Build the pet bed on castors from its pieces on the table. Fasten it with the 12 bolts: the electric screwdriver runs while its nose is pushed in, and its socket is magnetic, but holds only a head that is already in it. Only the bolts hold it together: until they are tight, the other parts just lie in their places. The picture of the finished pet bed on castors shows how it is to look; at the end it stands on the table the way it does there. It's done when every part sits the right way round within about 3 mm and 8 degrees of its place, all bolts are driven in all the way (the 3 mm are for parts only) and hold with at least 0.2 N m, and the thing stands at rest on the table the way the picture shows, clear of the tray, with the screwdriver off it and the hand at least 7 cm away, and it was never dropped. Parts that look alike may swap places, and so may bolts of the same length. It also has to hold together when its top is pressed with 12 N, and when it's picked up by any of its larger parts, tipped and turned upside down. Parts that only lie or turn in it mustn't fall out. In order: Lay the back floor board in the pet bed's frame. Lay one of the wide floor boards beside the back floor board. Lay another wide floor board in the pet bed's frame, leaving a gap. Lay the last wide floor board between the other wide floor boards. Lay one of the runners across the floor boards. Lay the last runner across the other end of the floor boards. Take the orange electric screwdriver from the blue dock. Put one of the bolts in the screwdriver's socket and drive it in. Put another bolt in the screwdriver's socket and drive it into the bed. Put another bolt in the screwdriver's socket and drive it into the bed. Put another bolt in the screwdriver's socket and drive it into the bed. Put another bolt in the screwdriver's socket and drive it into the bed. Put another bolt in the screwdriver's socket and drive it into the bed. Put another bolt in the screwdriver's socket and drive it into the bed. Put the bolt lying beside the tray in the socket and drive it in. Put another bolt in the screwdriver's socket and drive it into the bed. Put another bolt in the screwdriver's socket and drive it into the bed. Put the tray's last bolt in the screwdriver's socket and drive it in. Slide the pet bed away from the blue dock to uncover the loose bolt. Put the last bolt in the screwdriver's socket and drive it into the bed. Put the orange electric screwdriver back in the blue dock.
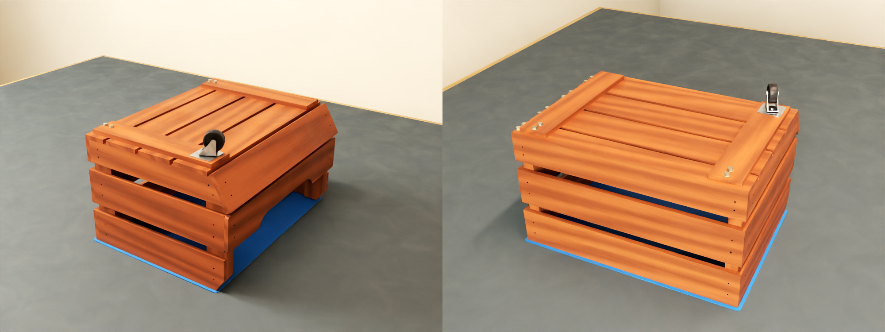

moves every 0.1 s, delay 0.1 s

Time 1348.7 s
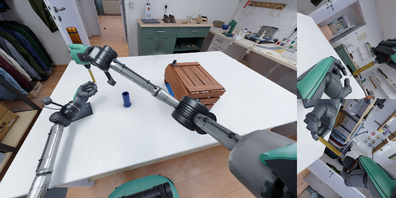C547 R431552363477511597404514475000t534564602i520539566m505538566r491534562l478532559e537571294 L435589349586480547548499412001t518465606i518441608m507456574r490460566l479461559e427603223 E486537

hold
hold
hold
hold
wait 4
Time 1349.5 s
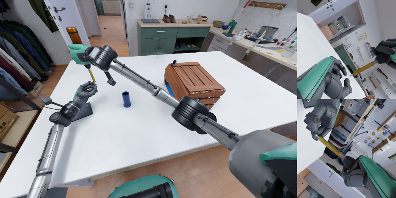C547 R431552363477511597404514475000t534564602i520539566m505538566r491534562l478532559e537571294 L435589349586480547548499412001t518465606i518441608m507456574r490460566l479461559e427603223 E486537

hold
hold
hold
hold
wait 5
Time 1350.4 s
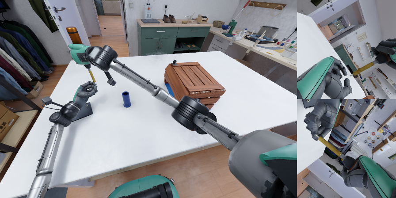C547 R431552363477511597404514475000t534564602i520539566m505538566r491534562l478532559e537571294 L435589349586480547548499412001t518465606i518441608m507456574r490460566l479461559e427603223 E486537

hold
hold
hold
hold
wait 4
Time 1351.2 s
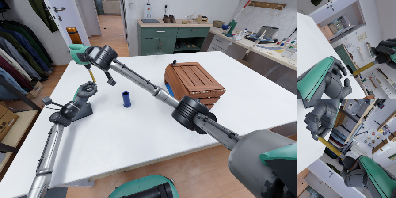C547 R431552363477511597404514475000t534564602i520539566m505538566r491534562l478532559e537571294 L435589349586480547548499412001t518465606i518441608m507456574r490460566l479461559e427603223 E486537

hold
hold
hold
hold
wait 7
